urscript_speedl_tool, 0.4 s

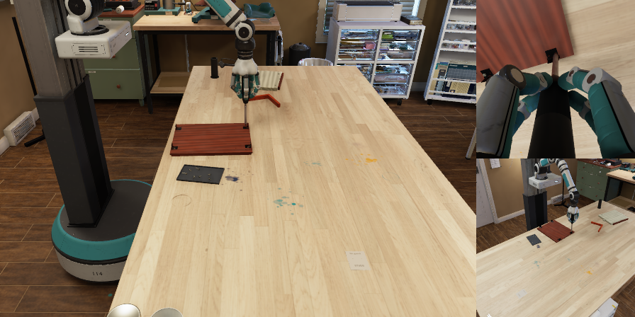R 28 589 1481, 1 100 -2, 94 0 35, 26, tips 0 -20 146, 17 -6 146, 12 16 146, -13 19 146, -21 -7 146. Base. Camera 1505, 0 52 86, 100 0 0

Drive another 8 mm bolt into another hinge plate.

speedl(in_tool([0.001, -0.001, 0.012, 0.00, 0.00, 0.00]), a=5)
rq_move(238)
set_thumb([0.000, 0.000, 0.000])
set_index([0.000, 0.000, 0.000])
set_middle([0.000, 0.000, 0.000])
set_ring([0.000, 0.000, 0.000])
set_little([0.000, 0.000, 0.003])
set_base([0.000, 0.000, 0.000])
